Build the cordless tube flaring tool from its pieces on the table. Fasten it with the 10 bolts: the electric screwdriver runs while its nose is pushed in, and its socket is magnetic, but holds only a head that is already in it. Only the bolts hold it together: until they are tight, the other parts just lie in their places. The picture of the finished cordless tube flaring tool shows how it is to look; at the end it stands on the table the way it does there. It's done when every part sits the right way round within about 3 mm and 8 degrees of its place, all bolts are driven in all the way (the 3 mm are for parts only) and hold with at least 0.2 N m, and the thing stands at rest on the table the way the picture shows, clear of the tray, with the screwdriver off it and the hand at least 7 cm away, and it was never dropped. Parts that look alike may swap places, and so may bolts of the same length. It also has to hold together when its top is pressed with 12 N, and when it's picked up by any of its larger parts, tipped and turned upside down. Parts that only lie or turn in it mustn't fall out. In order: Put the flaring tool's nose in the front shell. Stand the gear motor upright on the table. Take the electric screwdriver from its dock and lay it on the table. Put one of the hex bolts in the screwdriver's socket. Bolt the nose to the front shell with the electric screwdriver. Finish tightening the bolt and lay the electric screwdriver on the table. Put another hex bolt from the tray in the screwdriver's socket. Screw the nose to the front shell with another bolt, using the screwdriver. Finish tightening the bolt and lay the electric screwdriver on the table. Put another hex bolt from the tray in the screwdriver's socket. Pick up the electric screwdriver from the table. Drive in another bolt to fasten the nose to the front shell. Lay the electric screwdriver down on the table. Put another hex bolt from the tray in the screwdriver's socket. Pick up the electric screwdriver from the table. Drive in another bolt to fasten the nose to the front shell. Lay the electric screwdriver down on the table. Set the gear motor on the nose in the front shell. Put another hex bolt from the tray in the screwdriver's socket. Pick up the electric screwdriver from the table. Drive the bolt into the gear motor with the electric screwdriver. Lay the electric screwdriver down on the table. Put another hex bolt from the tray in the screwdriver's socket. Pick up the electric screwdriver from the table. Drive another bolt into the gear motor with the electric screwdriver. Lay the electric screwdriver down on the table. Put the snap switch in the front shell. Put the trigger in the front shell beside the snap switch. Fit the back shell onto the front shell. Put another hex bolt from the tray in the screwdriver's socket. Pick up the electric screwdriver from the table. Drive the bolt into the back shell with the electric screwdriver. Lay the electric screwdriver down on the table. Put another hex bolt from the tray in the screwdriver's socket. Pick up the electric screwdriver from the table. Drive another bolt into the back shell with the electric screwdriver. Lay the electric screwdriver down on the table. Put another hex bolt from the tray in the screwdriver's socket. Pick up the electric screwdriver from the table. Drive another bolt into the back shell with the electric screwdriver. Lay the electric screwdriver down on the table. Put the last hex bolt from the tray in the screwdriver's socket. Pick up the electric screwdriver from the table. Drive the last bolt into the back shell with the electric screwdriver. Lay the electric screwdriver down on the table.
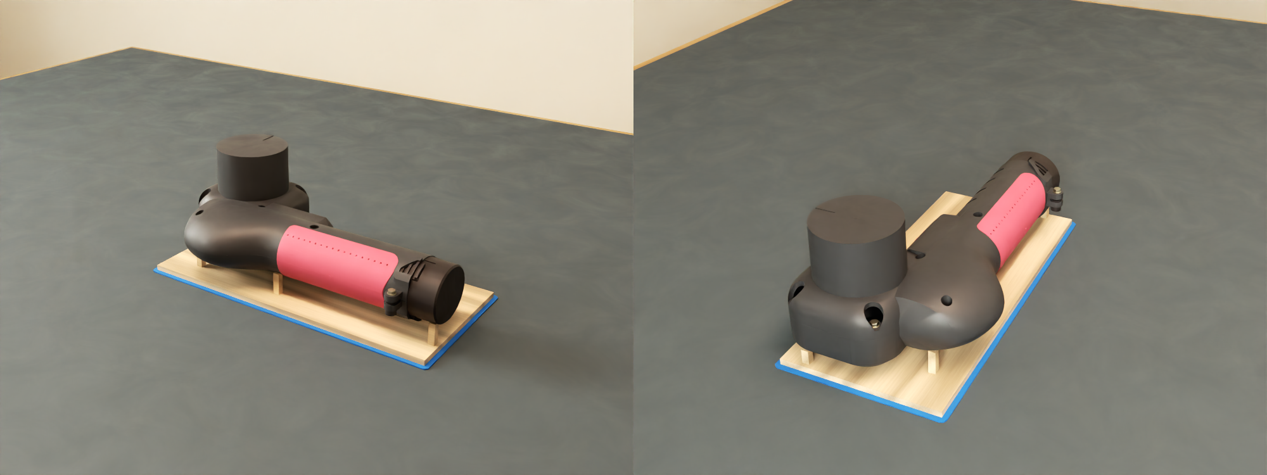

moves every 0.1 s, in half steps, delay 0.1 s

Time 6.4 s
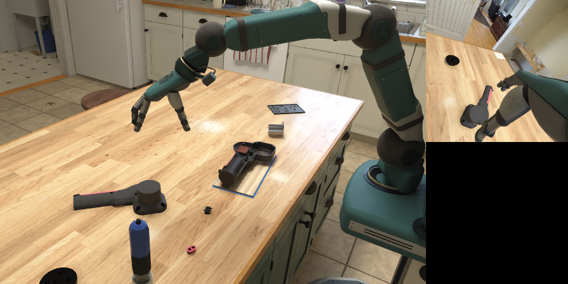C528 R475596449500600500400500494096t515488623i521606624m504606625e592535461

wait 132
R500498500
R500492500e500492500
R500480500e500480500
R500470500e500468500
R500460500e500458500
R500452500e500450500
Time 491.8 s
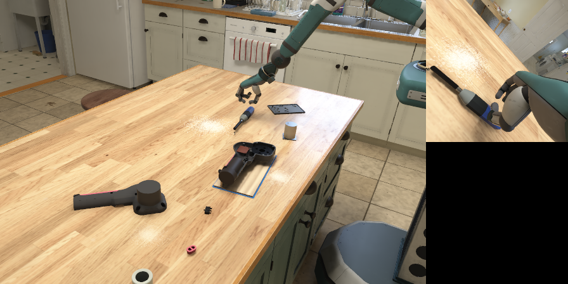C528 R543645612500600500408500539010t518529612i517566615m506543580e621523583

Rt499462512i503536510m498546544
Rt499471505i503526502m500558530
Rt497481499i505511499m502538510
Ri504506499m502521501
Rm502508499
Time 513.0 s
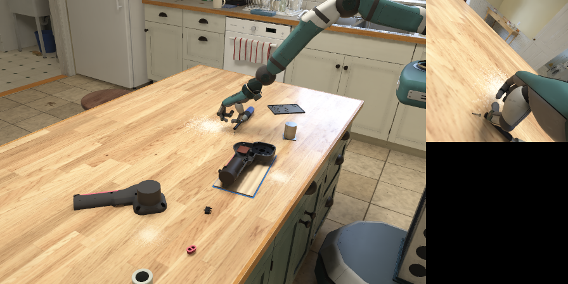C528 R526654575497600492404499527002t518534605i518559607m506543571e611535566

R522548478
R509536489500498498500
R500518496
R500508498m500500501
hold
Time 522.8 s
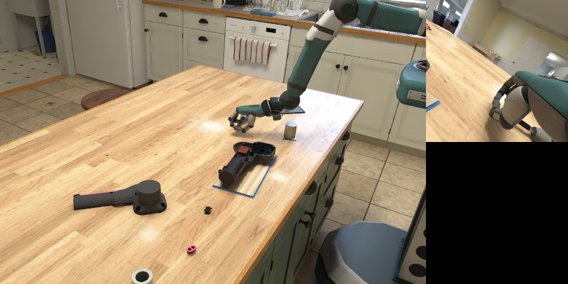C528 R529657569456590493413460530000t518540607i519552608m506545563e610539564

R499506514
R501502510500502500500
hold
hold
hold
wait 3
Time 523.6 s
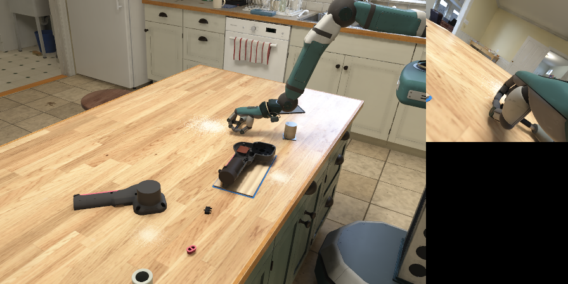C528 R528659572456589493414459531000t518540607i519552608m506545563e610542565

hold
R502500502
R503500506
R503498508500502502500
hold
R504500502502500504500
hold
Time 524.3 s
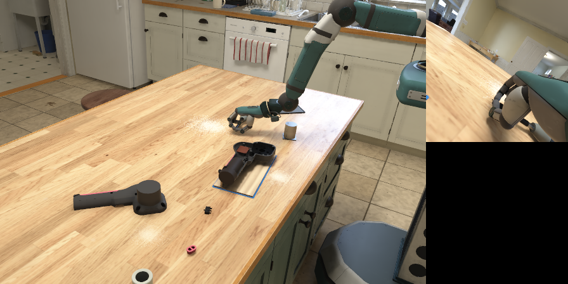C528 R529658573454589494415458531000t518539607i519552607m506545563e610542566

R504502500502500504500
R500502500501500506500t500505497i500497499
R500504500501500506500
R498502500501500506500i501496499
R500500502502500504500i501496498
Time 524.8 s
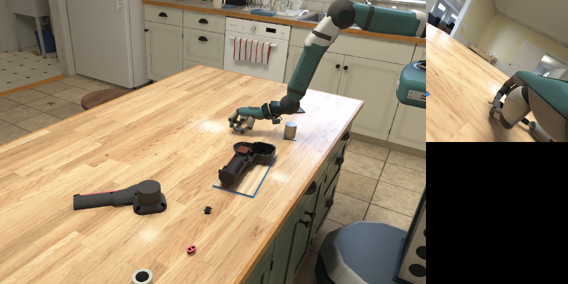C528 R529659573451587495416454530000t518541606i519551607m507545563e609544566

R500498500502500504500
R502498500500500500500
R502500500499500490500
R502500502496500482500
R500500500494502479500
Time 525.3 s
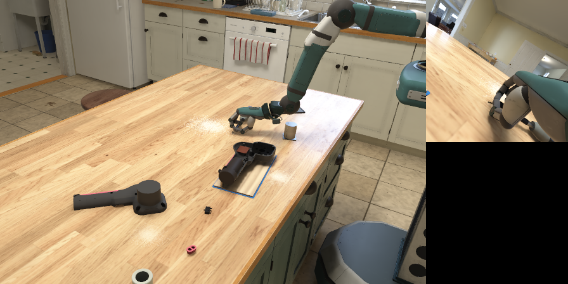C528 R529659573453588495415456530000t518541606i520551607m506545563e610544566

R500500500492502477500
R498500502494502477500
R498500504494502477500
R496498504494502477500
R498496502494502477500
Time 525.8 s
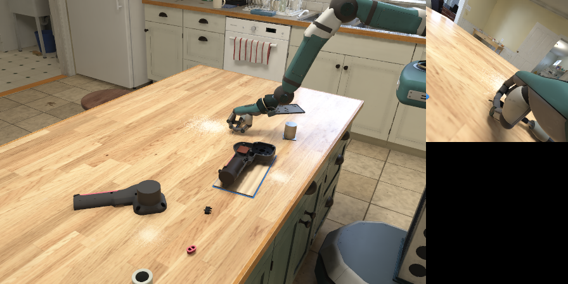C528 R529659573471595490409475534000t518541606i520551607m506545563e610539566

R500496502496502478500
R500496502496502478500
R498498502494502477500
R498500500494502477500
R498500502496502478500
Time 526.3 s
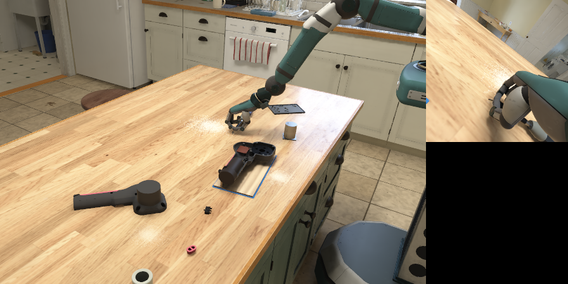C528 R530659573490598486407496536000t518541606i520551607m506545563e611536566

R498500502496502478500
R498500502496502478500
R498500502496502478500t500505497
R498500504496502478500
R498500504496502478500
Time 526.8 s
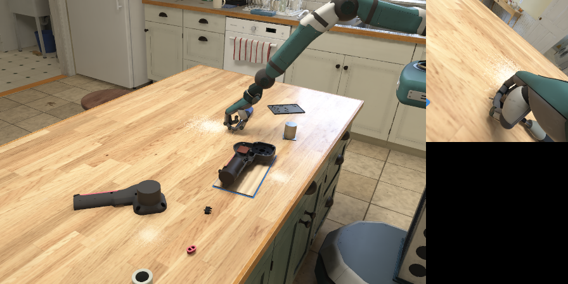C528 R530659574511598481409518538000t518541606i520551607m506545563e611538566

R500500502496502478500
R500500502496502478500
R500502500496502478500
R500502500496502480500
R500502502496502478500
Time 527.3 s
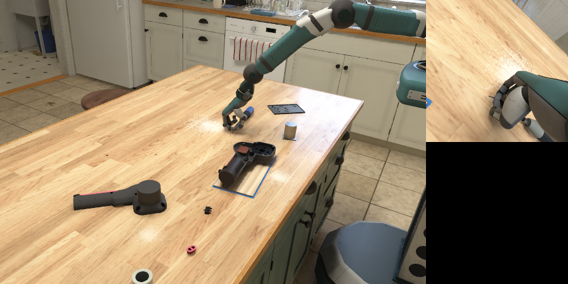C528 R531659574530593477415537538000t518541606i520550607m506545563e609546567

R500500502498500482500
R500500502
hold
hold
hold
hold
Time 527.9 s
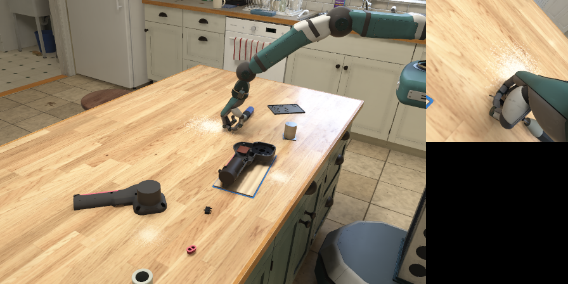C528 R531659574537590476418544537000t518541606i520550607m506545563e609550567

hold
R500500502500500504500
R500500502503500514500
R500500502504500522500
R502498500504500526500
R504496500504498526500
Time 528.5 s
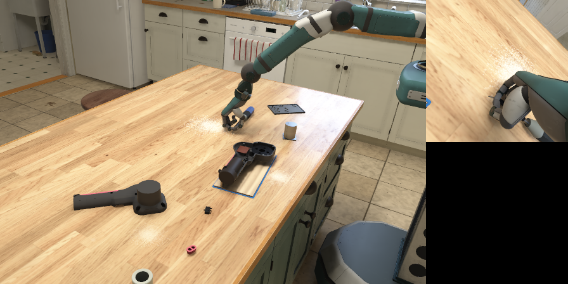C528 R530659574526594478413532538000t518541606i520550607m506545563e610544567

R504496500506498527500
R504500500506498525500
R504502498504498524500
R502502498506498525500
R502502500506498527500
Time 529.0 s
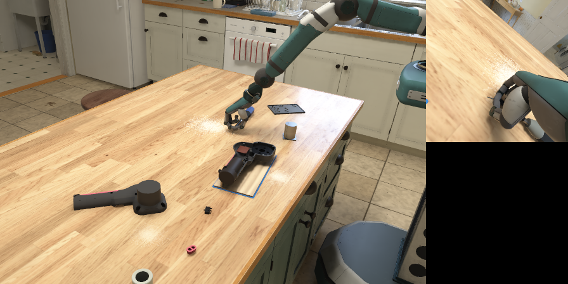C528 R530659574504598483408510537000t518541606i520550607m506545563e611537567

R502500500506498527500
R502500500506498525500
R502502500506498525500
R504502500506500525500
R504500500506498525500
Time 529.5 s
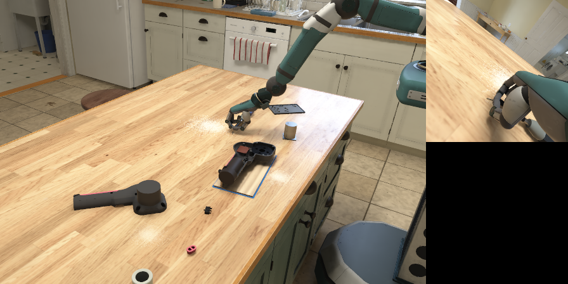C528 R530659575484598488407489536000t518541606i520550607m506545563e611536567

R504500500506498525500
R502502500506498525500
R502502500506498525500
R502500500508498525500
R502500502508498527500
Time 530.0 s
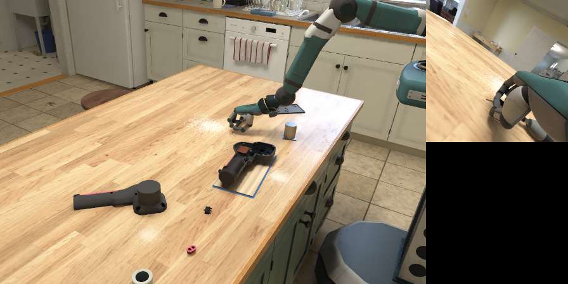C528 R530659575461592494412465532000t518541606i520550607m506545563e610540567

R502500502506498521500
R502500500503500510500
R500500500
R502500500
hold
R500500500
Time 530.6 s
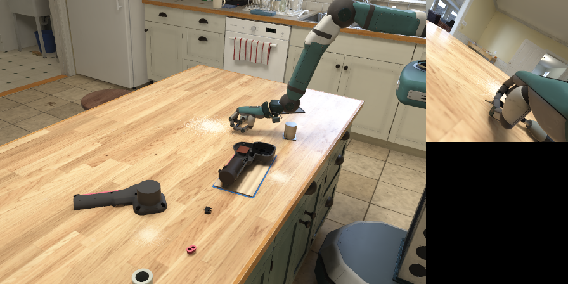C528 R530659575453588496416456531000t518541606i520551607m506545563e610543567

Rt500504498
hold
R500500498500500500500t500503498
R499500494i500497499m500500501
R497500490500498500500
Rm500499501
Rm500499501
hold
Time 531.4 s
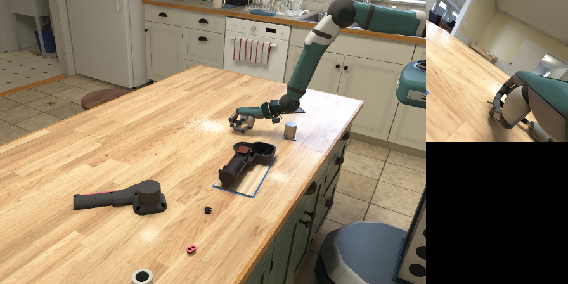C528 R529659574453588495415456530000t517541606i519550607m507545564e610543566

Rm500500501
hold
hold
hold
hold
Rm500500501
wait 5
Rt500501499i500501499m500500502
Rt500496500i499506500m500498504
Rt500493501i499510501m500500503
Rt500493501m500498505
hold
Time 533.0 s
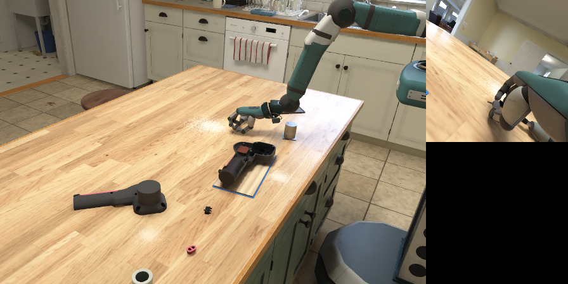C528 R529659574453588495415456530001t517535607i518559608m507543570e610543566

Rm500499503
Rm500501503
hold
hold
hold
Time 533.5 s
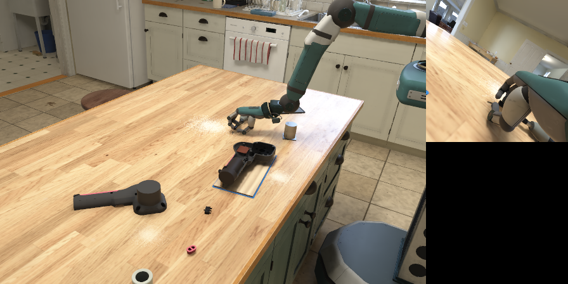C528 R529659574453588495415456530003t517533607i518560608m507543574e610543566

R504492500
R506486501
R504486500
hold
hold
hold
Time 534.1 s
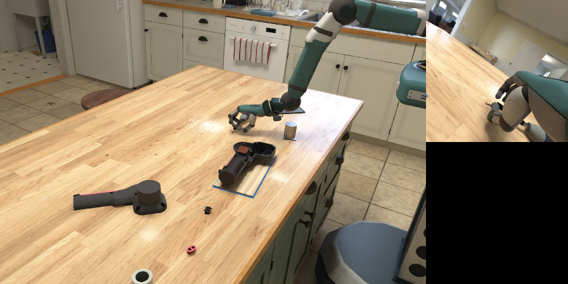C528 R530657574453588496415456530003t517533607i518560608m507543574e610541566

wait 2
R502492504
R505472512500502500500
R511454531501504494500
R519446554504506482500
R527452575504508472500
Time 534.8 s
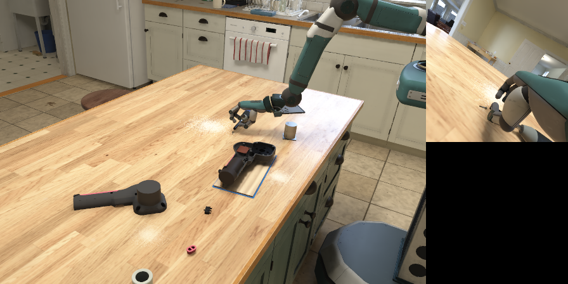C528 R531650578455589497415458532003t517533607i518560608m507543574e613532569

R530466587503508464500
R530476591502508458500
R528478595502506456500
R526484591500504460500
R523492578499504470500
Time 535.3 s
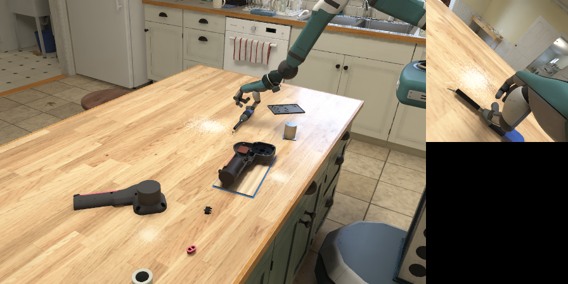C528 R540643600487599501408488536003t517533607i518560608m507543574e620520578

R521504562498504480500
R514512543499504490500
R509512529500504496500
hold
hold
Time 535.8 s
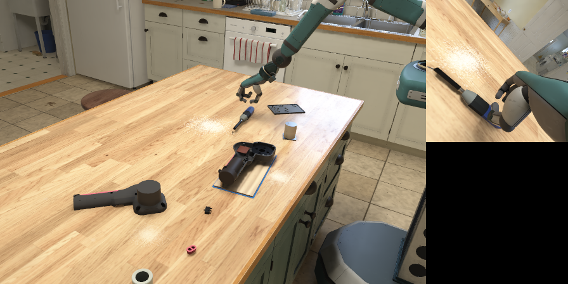C528 R544645611500600500408500539003t517533607i518560608m507543574e621522583

R500500502
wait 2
Ri499501501
Rt501494507i499508509m499501508
Rt500480516i499523517m498508528
Rt500465517i502536515m497531546
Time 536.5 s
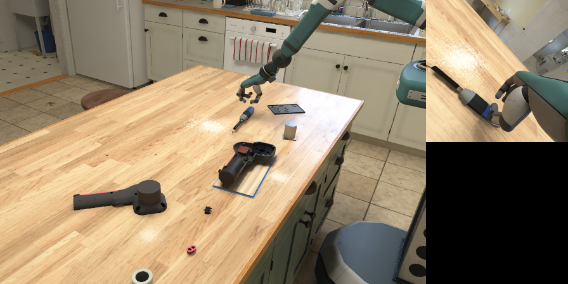C528 R544645612500600500408500540009t518530611i517565614m506543579e621522583

Rt498464510i506534506m500560541
Rt499474501i505519500m501548523
Rt498487498i505509498m503531504
Rm502513499
Rm501508499
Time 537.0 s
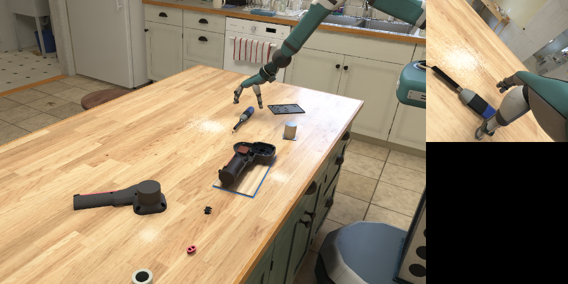C528 R544645612500600500408500540096t516489623i523604625m506600626e621522583

hold
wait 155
Ri500502499
Ri498502499m499490500
Ri495503499m498466493
Ri493504498m499445471
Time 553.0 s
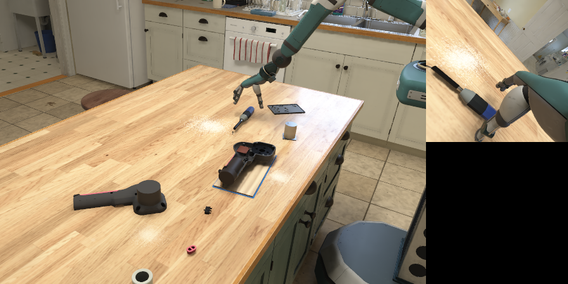C528 R544645612500600500408500540094t515488623i522602625m506593625e621522583

Ri494503498m500451457
Ri496502499m503473461
hold
Rm500498492
Rm500499495
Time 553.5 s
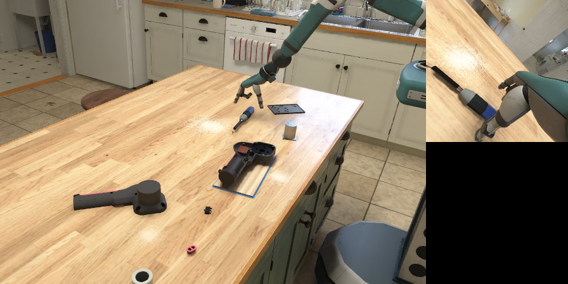C528 R544645612500600500408500540071t515488623i515605624m506544578e621522583

Rm500500496
hold
R493496493500498500500
R480488480500496500500
R463490463498494502500t500515501i500489501
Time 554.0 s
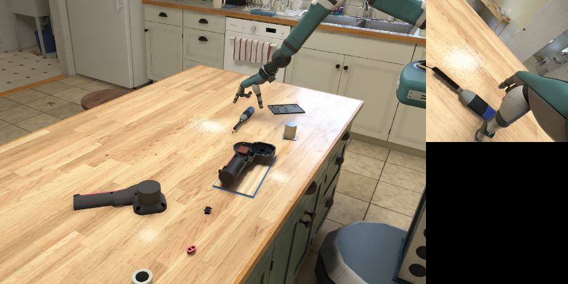C528 R543644611500600500408500538071t515488623i515605624m506544574e621522582

R453500446496494504500t500516500
R446510435495496506500t500514498i500487500
R442516429493496505500t500509492i500487489
R442516427493496505500t500511485i500486484
R444516429493494505500t501510485i501489484
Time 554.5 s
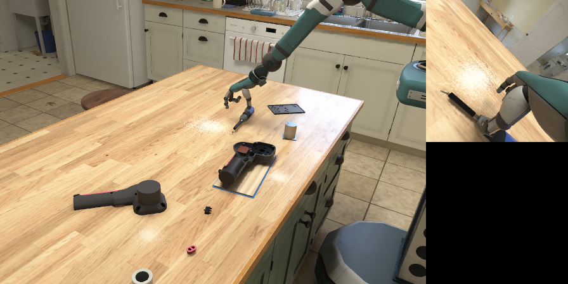C528 R530645596497600496406498535041t516508620i515584620m506544574e617526576

R450516435t501511490i501490492
R461518444496496504500t501513495i501490497
R474518457498496504500t501510499i502488500
R484516472500496502500t501510499i501492500
R489510485i501495500
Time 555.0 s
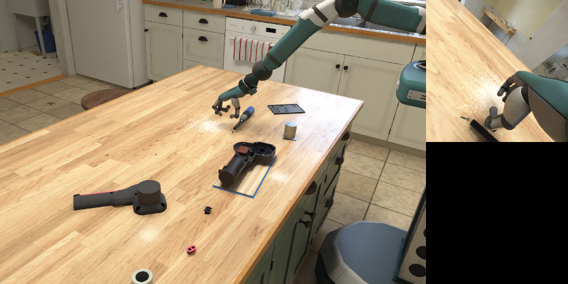C528 R520650583494600492405497531015t517525607i517567608m506544574e612535569

Ri500496500
R498500498t500499500i500498499
Rt500501498i501492497m500500498
Rt501509495i503487493m500500497
Rt501512495i503487494m500500497
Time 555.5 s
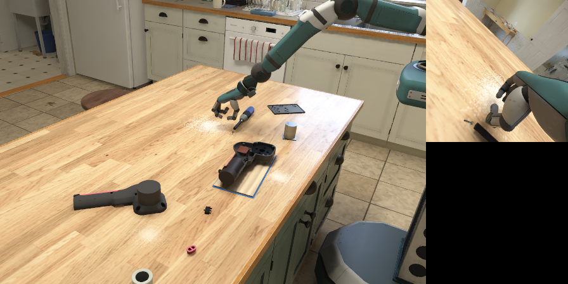C528 R519651581494600492405497530006t518530605i518560606m506544573e611537568

Rt500499502i499506503m500500502
hold
hold
Ri499503501
hold
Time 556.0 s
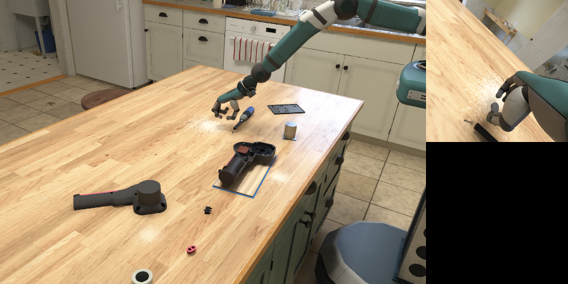C528 R519651581494600492405496530007t518531606i518563608m506544574e611537568

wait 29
R502502498t500501500
R509508491500498498500t500502499i500498499m500500499
R518516482500496496500t500504499i500497499m500500497
R531524473501494494500t500503499i500497499
R539532465501492492500m500500497
R535540467501492492500t500499501i500501501m500500502
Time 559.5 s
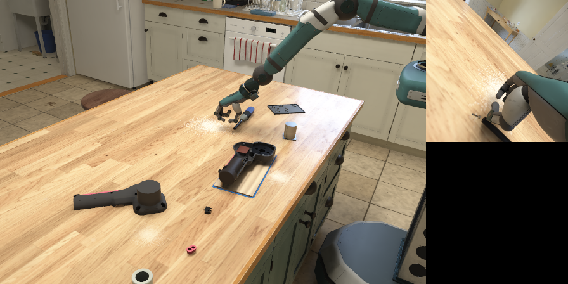C528 R524655577497600493404499527002t518534605i518560607m506544572e611537566

R524546474
R513536487500498498500
R504520496
R500508500m500500501
hold
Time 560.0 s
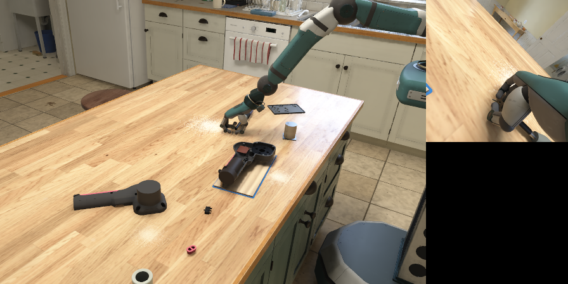C528 R528662573500600493403502524004t518533607i518561607m506544574e610540565

hold
Rt500505500i500496501
hold
Ri500496501
R504506498i501495500
Ri501495500
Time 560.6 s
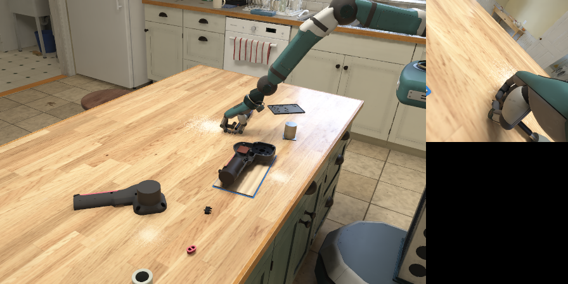C528 R527662573500600493403502524000t518537606i518559608m506543574e610540565

Rt500501500i501495500
Rt500502500i500495500
Rt500503500i500496500
Rt500504500
Rt500500499i500499500
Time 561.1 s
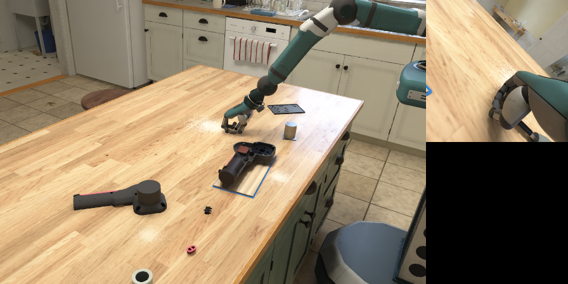C528 R528662573500600493403502524000t518539607i519553608m506543574e610540565

Rt500501498i500497498m500500498
Rt501502498i501497498m500500497
Ri501496498m500500497
R502504500m500500497
R502502500t500502499i500497499m500500497
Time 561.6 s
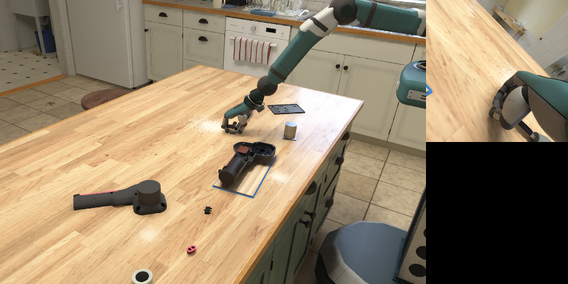C528 R528663573500600493403502524000t518540606i519553607m507544571e610540565

Rm500500497
R502500500m500500497
R502498500m500500497
R502494500m500500497
R500486500t500503499m500501498
